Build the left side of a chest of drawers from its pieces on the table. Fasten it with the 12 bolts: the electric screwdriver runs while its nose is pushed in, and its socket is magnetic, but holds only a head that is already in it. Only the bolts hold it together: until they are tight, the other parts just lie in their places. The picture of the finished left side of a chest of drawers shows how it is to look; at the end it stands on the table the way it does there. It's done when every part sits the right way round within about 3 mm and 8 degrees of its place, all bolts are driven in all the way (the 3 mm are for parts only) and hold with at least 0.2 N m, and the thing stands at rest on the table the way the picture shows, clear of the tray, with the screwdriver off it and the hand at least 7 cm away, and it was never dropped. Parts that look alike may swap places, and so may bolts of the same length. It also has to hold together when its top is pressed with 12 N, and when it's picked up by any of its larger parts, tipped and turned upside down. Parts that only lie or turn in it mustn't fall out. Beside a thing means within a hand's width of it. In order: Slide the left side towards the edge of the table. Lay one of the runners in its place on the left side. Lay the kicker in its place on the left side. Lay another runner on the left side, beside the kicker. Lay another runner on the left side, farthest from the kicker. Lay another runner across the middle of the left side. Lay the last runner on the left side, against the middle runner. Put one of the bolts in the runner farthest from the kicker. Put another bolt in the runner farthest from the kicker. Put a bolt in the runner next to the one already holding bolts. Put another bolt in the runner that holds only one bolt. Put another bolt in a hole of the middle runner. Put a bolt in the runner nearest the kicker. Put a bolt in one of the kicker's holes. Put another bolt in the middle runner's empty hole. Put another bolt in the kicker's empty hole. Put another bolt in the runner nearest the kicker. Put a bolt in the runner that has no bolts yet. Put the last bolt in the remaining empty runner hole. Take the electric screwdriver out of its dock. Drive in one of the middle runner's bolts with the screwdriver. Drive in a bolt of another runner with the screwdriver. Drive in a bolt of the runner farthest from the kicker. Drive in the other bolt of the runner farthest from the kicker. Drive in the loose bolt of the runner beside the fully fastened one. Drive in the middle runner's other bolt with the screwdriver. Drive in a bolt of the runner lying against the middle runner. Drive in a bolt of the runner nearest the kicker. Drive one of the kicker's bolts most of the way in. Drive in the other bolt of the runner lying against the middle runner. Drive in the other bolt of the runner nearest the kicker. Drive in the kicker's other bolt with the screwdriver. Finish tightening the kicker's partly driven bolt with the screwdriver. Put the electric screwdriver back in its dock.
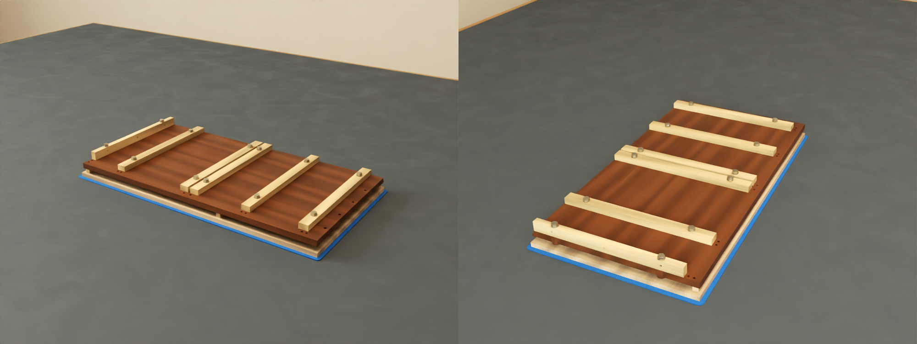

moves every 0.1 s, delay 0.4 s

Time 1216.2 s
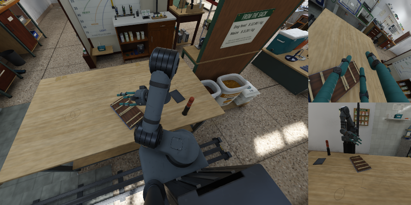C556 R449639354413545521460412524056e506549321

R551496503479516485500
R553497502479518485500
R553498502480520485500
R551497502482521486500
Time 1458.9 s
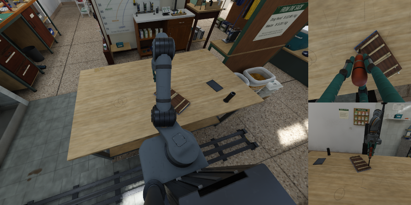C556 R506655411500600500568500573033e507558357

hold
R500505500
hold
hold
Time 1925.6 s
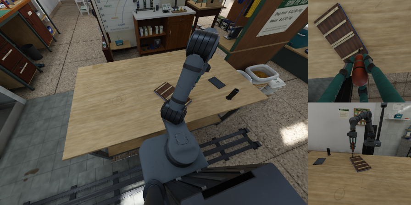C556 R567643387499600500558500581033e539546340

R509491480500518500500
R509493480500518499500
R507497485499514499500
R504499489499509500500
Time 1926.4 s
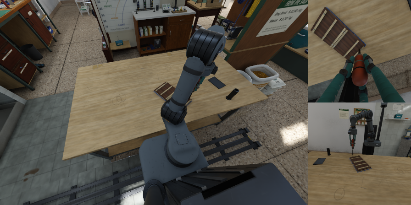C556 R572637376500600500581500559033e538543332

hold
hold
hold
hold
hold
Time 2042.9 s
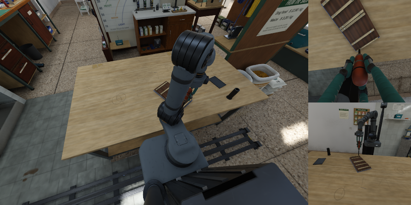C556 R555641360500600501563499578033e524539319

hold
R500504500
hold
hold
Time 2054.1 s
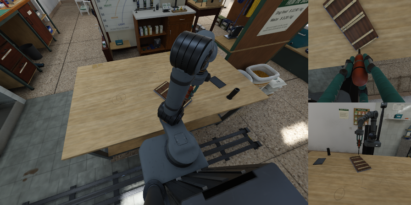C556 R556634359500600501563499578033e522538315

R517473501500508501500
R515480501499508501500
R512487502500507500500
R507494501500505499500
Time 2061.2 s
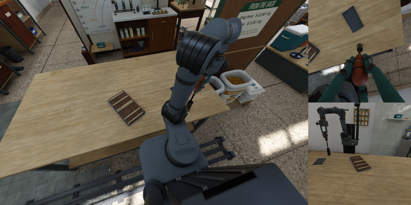C556 R566620359500600500575500566033e527538317

R500528500
R500526500
R500520500
R500513499
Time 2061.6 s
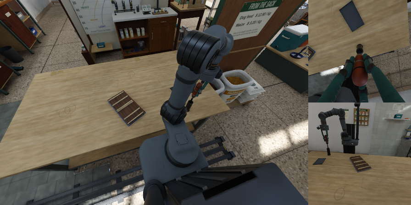C556 R566633359500600500575500566033e528539319

R500506499
hold
hold
hold
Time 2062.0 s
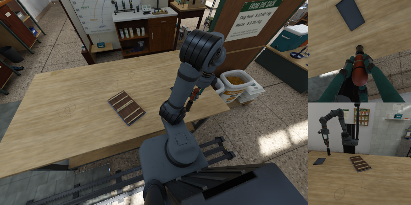C556 R566642359500600500575500566033e530540322

hold
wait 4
R500501500
R500502500
R500503499
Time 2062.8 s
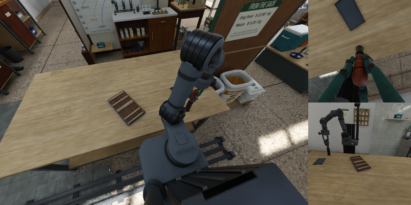C556 R566643359500600500575500566033e531540322

R500503499
R500504500
R500504500
R500503500
R500503500
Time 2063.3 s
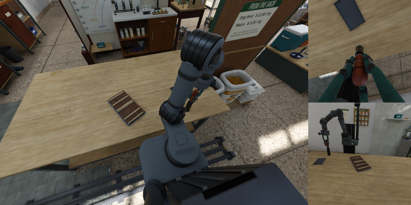C556 R566645359500600500575500566033e531540323

hold
R500499500
hold
hold
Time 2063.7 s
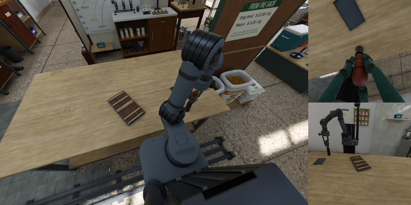C556 R567646359500600500575500566033e532540324

hold
hold
hold
hold
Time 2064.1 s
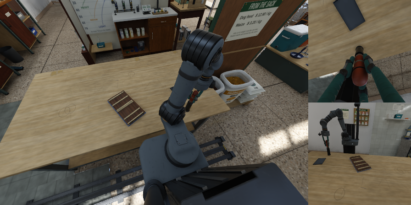C556 R567646359500600500575500566033e532540324

hold
hold
R500500500500500500522
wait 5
R500499500
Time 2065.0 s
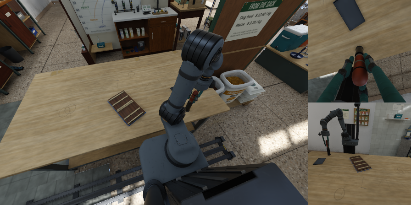C556 R567646359500600500575500566047e532540324

R500494500
R500487499
R500478499
R500471500
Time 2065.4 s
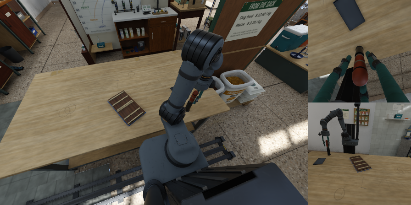C556 R567646359500600500575500566056e532540324

R500466501
R500464501
R500466500
R500469500
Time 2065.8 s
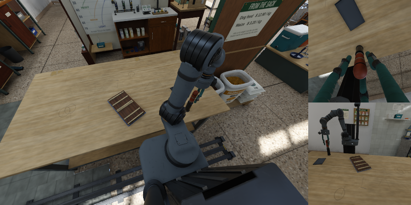C556 R567637359500600501575499566056e529539320

R500476500
R500483500
R500491500
hold
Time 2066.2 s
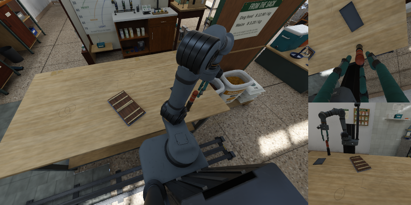C556 R567623359501600501575499566056e526538316

hold
hold
hold
hold
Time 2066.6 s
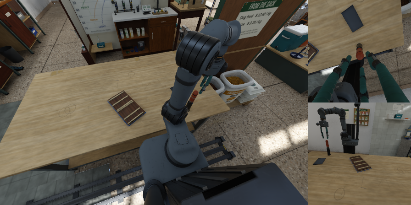C556 R567618359500600501575499566056e526538316

hold
hold
hold
hold
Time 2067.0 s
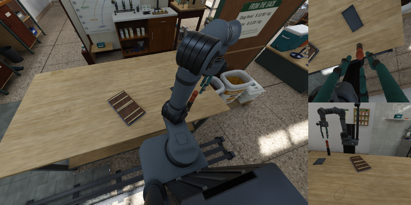C556 R567618359500600500575500566056e526538316

hold
hold
hold
hold
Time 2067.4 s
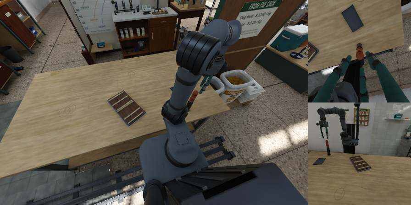C556 R567618359500600500575500566056e526538316

done
